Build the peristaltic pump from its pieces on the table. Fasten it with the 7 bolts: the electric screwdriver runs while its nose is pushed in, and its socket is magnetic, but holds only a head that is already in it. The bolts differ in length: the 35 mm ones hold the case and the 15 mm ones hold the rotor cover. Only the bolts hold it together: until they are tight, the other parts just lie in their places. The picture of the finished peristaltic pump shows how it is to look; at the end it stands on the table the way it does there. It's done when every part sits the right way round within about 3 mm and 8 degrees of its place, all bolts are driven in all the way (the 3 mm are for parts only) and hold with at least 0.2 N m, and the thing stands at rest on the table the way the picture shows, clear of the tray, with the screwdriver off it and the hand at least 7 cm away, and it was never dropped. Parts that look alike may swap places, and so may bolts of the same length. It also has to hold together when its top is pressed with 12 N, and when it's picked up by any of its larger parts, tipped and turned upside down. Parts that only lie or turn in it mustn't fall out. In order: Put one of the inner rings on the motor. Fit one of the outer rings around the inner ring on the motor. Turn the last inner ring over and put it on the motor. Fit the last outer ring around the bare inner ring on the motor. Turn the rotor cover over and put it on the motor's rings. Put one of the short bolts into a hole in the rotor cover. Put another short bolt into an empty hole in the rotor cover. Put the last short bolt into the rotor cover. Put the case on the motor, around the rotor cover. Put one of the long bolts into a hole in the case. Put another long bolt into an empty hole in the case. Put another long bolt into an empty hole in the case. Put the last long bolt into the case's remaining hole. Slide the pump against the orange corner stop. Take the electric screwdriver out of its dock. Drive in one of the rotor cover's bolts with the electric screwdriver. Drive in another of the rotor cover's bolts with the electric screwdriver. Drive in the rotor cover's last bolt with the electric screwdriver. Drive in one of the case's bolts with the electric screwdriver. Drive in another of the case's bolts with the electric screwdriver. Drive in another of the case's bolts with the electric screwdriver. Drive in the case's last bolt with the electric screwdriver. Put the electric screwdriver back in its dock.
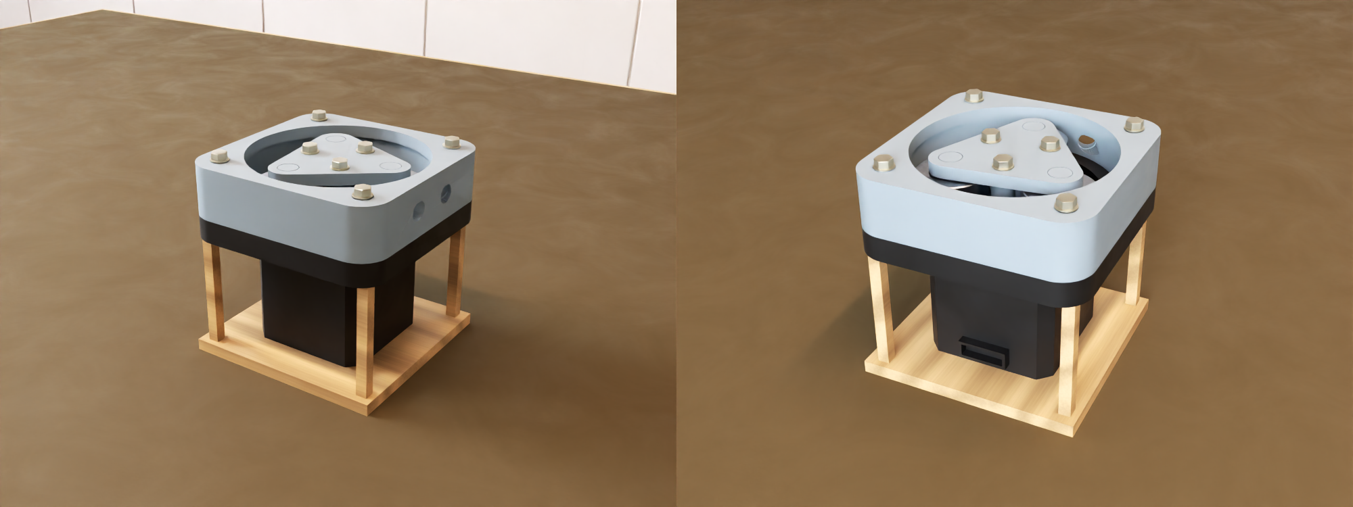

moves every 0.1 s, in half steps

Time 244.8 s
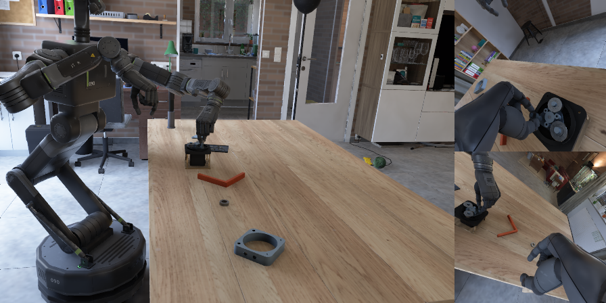C518 R439562553500600500600500502015t515526624i515568626m507543574r490540566l479539559e348548526 L483602611498600499536501593005t516468624i516439626m507456566r490458559l478459554e446558692

hold
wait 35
L498498503
L498500503
L499502504498500499500
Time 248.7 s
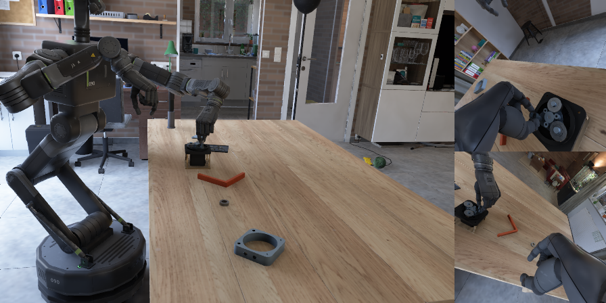C518 R438562553500600500600500502015t515526624i515568626m507543574r490540566l479539559e348548526 L483602611498600499536501593005t516468624i516439626m507456566r490458559l478459554e446558692

L501504506
L501504506497500501500i501507498
L501504503
L499502502t500494498
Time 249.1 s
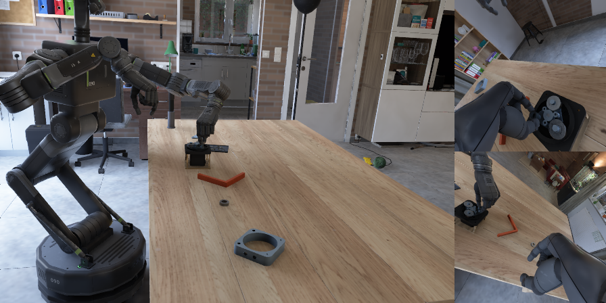C518 R438562553500600500600500502015t515526624i515568626m507543574r490540566l479539559e348548526 L484603612497600498536503593005t516468624i516439626m507456566r490458559l478459554e446559693

L497500501
L498502503
L498506503
L499508502t501494499
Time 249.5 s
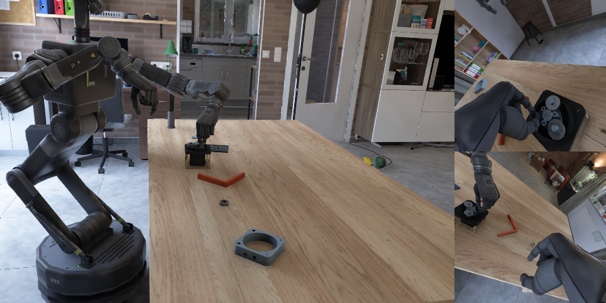C518 R438562553500600500600500502015t515526624i515568626m507543574r490540566l479539559e348548526 L483605612498600498536503593005t515468624i516439626m507456566r490458559l478459554e446560693

L499508502
L499508502
L499506502
L501504503
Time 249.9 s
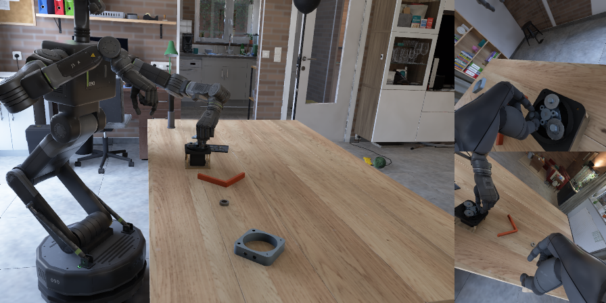C518 R438562553500600500600500502015t515526624i515568626m507543574r490540566l479539559e348548526 L483606612497600498536503593005t516468625i516439625m507456566r490458559l478459554e446560692

L499502504
L498502503t500493498
hold
L499502502
